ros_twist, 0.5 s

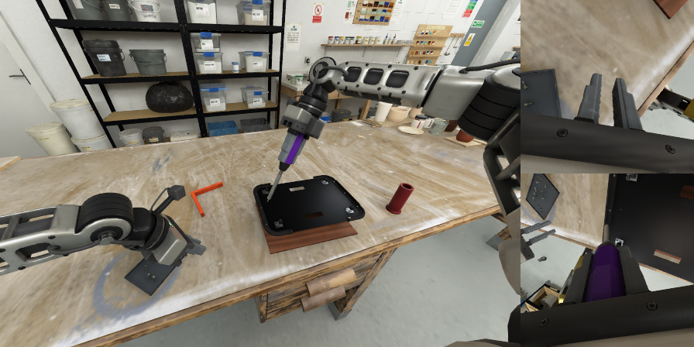R 484 -239 245, -12 44 -89, 24 -86 -46, 29. L 409 26 93, 18 -47 -87, -90 -44 5, 15. Base. Head -20 35. Camera 123 -30 483, 77 -28 -57, -34 -94 0

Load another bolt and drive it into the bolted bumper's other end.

right_twist: {linear: {x: 0.075, y: -0.182, z: 0.011}, angular: {x: -0.47, y: -0.14, z: 0.00}}
right_gripper: {position: 0.000}
left_twist: {linear: {x: 0.002, y: 0.110, z: -0.049}, angular: {x: 0.34, y: 0.29, z: 0.55}}
left_gripper: {position: 0.015}
cmd_vel: {linear: {x: 0.000, y: 0.000}, angular: {z: 0.000}}
head: {pan: 0.00, tilt: 0.00}
